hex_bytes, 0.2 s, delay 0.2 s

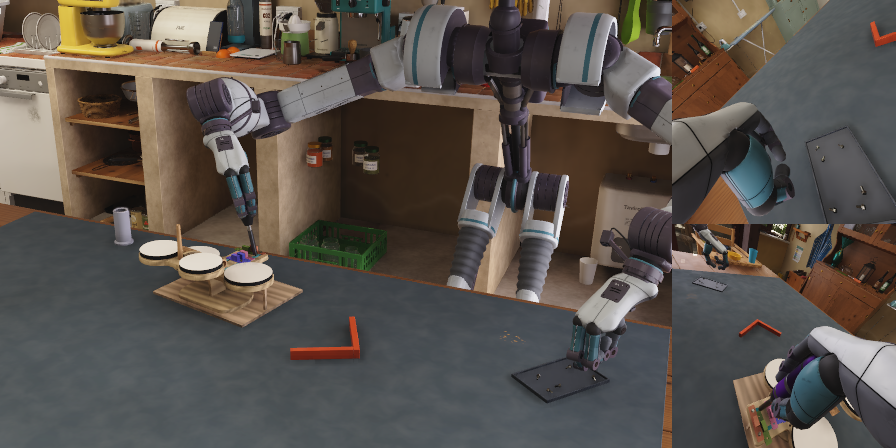R -197 597 1624, 18 98 3, 18 -1 -98, 25, tips 22 36 153, 33 80 154, 10 82 153. L 444 716 1159, 0 100 0, 78 0 63, 0, tips 24 -44 134, 27 -72 136, 9 -54 93. Base. Camera 1547, 0 37 93, 100 0 0

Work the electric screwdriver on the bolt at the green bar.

8298048007F57BA801EB4800800800800800800800800800800800800800800800FFF800800800800800800800800800800800800
